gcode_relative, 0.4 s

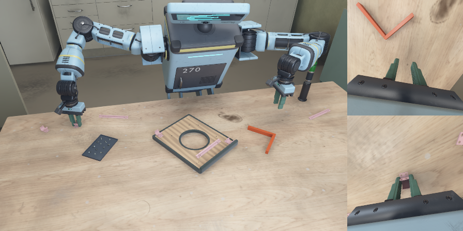R 211 -659 12, 1 0 -100, -33 -94 0, 21. L 397 303 130, 0 0 -100, -100 0 0, 33. Base. Camera 1366 -363 876, -79 13 -60, 18 98 -1

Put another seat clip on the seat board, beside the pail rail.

T1 G91 G1 X0.0 Y0.1 Z4.5 A0.0 B0.0 C0.0 S15.3
